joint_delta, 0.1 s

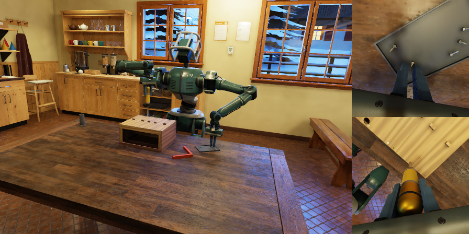R joints 117 57 -94 131 -66 95 20, 315 -196 1080, 0 0 -100, 81 -59 0, 31. L joints 78 69 -114 117 -112 61 46, 339 311 777, 0 0 -100, -15 -99 0, 10. Torso joints 397. Base. Camera 1799 502 1369, -92 -29 -27, -32 95 5

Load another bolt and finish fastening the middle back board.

R499501500500499498499469 L497496498495499495500500 B500500500
